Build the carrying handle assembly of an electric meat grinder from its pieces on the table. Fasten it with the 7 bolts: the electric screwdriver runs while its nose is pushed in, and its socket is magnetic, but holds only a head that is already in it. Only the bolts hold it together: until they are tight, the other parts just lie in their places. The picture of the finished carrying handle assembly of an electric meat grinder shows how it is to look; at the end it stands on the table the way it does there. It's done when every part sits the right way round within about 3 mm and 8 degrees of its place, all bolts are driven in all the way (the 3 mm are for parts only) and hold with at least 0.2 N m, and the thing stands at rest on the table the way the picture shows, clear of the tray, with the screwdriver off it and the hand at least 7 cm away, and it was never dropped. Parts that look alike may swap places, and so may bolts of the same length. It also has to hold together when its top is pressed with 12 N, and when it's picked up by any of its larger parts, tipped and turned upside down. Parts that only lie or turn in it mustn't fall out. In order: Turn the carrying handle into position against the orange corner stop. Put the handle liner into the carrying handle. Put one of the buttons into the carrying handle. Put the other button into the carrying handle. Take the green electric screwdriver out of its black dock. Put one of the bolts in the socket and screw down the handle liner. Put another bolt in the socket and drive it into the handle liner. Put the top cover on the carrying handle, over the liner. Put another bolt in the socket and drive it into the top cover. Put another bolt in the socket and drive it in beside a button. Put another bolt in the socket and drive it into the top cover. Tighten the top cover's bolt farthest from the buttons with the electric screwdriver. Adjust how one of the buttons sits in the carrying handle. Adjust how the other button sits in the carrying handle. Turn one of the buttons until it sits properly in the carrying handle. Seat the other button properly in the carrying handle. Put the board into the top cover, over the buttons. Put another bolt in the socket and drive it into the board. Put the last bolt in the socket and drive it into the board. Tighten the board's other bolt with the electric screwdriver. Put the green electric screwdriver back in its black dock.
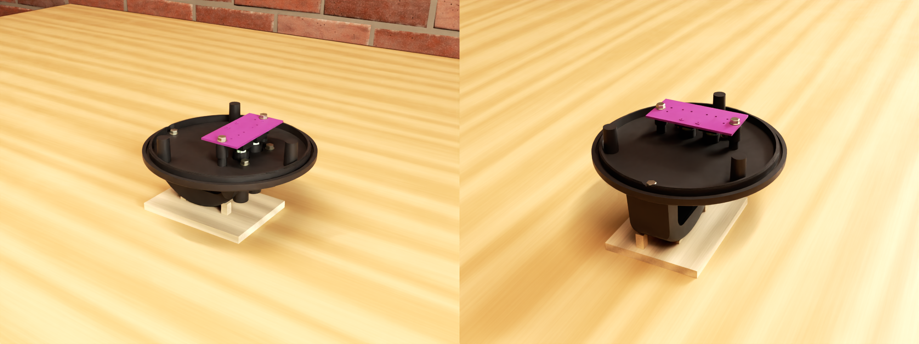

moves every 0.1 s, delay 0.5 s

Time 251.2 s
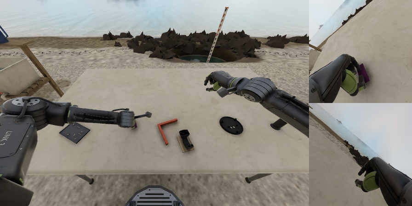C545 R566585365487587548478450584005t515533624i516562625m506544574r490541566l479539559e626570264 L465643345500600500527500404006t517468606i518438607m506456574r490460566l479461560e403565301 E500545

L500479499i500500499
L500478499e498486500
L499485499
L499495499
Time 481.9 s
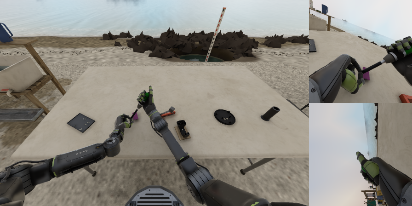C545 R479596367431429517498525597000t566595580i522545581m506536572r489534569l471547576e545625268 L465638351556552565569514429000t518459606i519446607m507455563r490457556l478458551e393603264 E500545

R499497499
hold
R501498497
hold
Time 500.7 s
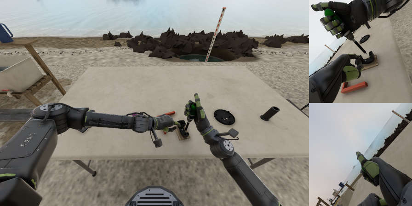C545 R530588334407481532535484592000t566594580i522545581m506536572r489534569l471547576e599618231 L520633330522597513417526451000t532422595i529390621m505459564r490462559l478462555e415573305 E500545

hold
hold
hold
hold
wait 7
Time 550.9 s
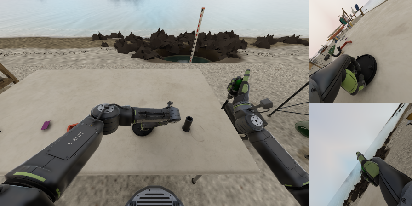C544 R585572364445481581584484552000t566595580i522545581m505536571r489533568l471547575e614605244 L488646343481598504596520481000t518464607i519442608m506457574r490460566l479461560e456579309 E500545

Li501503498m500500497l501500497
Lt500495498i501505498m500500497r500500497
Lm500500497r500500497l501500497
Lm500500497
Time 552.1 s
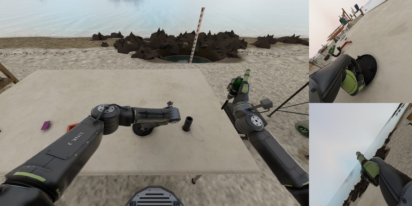C544 R585572364445481581584484552000t566595580i522545581m505536571r489533568l471547575e614605244 L488646343481598504596520481000t517465606i519445608m507457566r490460558l479461553e456579309 E500545

L499488499r500499499l500499499e501487504
L499489499r500499499
L500491500r500499499
L499494499
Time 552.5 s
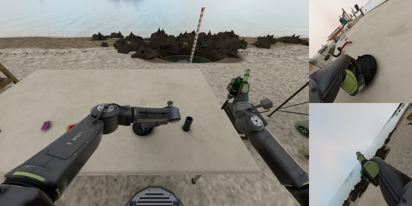C544 R585572364445481581584484552000t566595580i522545581m505536571r489533568l471547575e614605244 L488644343481598504596520481000t517465606i519445608m507455563r490459557l479459552e455577309 E500545

L499497499t502494497
hold
hold
hold
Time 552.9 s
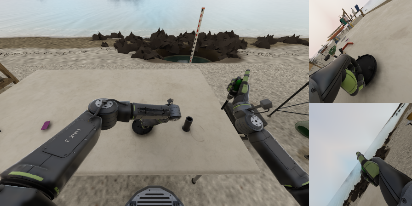C545 R587570364446481582584484552000t566595580i522545581m505536571r489533568l471547575e615603244 L489638345481598504596520480000t517465606i519445608m507455563r490458556l478458551e456571312 E500545

Li501505497
hold
hold
hold
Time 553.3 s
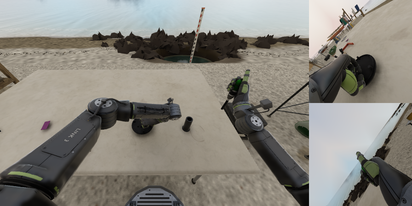C545 R587570364446481582584484552000t566595580i522545581m505536571r489533568l471547575e615603244 L489637345481598504596520480000t518465606i519445608m507455563r490457556l478458551e456571312 E500545

hold
Lt500494497
hold
hold
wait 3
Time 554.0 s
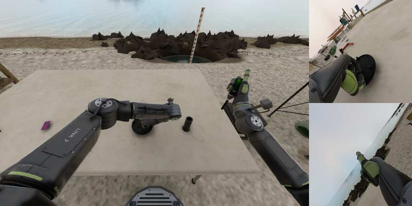C544 R585572364445481581584484552000t566595580i522545581m505536571r489533568l471547575e614605244 L488640343481598504596520481000t518465606i519445608m507455563r490457556l478458551e455573311 E500545

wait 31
Lt501493497
hold
hold
hold
hold
hold
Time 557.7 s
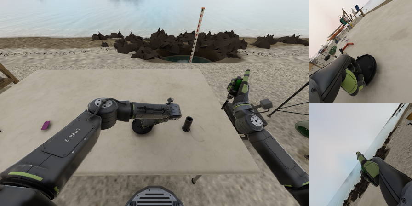C544 R585572364445481581584484552000t566595580i522545581m505536571r489533568l471547575e614605244 L488640343481598504596520481000t517465606i519445608m507455563r490457556l478458551e455573311 E500545

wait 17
Lt501493496
hold
hold
hold
hold
hold
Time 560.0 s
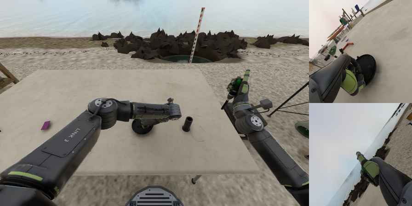C544 R585572364445481581584484552000t566595580i522545581m505536571r489533568l471547575e614605244 L488640343481598504596520481000t517465606i519445608m507455563r490457556l478458551e455573311 E500545

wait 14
Li501505498
hold
hold
hold
hold
hold
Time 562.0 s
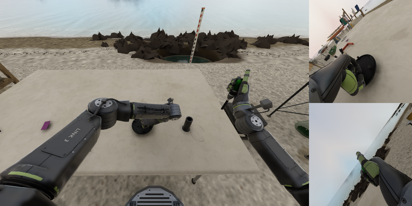C544 R585572364445481581584484552000t566595580i522545581m505536571r489533568l471547575e614605244 L488640343481598504596520481000t517465606i519445608m507455563r490457556l478458551e455573311 E500545

hold
hold
hold
Li501505497
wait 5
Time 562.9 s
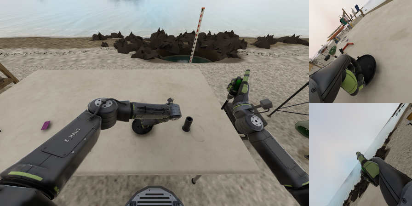C544 R585572364445481581584484552000t566595580i522545581m505536571r489533568l471547575e614605244 L488640343481598504596520481000t517464606i519445608m507455563r490457556l478458551e455573311 E500545

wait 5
L499497499e503496501
L499491499e502489503
L499482499e501482504
L499470499e501471505
L500461499e502462505
L500465499t502494497e502468503
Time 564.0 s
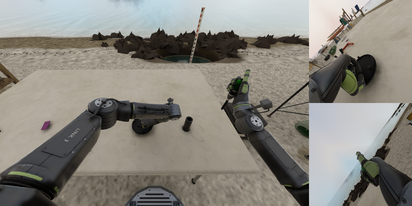C544 R585572364445481581584484552000t566595580i522545581m505536571r489533568l471547575e614605244 L488640343481598504596520481000t517464606i519445608m507455563r490457556l478458551e455573311 E500545

Re502501501 L500476499
L499488499e502489501
L499496499
hold
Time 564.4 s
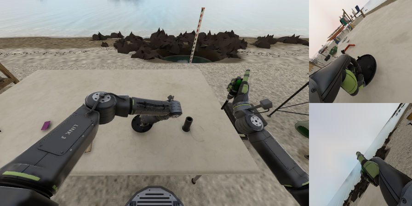C544 R585572364445481581584484552000t566595580i522545581m505536571r489533568l471547575e614605244 L488630343481598504596520481000t517464606i519445608m507455563r490457556l478458551e454561313 E500545

hold
Lt500494497
B500502500
B498510500
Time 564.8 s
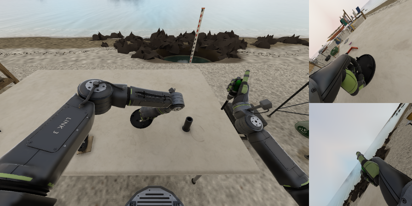C545 R587570364446481582584484552000t566595580i522545581m505536571r489533568l471547575e615604244 L490620345481598504596520480000t519465606i519445608m507455563r490457556l478458551e456553315 E500545

B494522500
B491535500
B489547499
L496498498 B487555499
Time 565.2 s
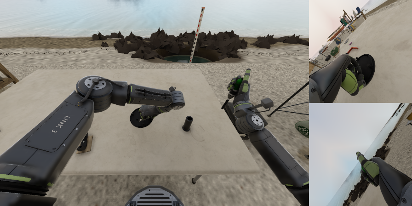C544 R585571364445481581584484552000t566595580i522545581m505536571r489533568l471547575e614605244 L488621344481598504596520481000t518465606i519445608m507455563r490457556l478458551e454554313 E500545

B486559500
B485561500
B486559499
B487554499
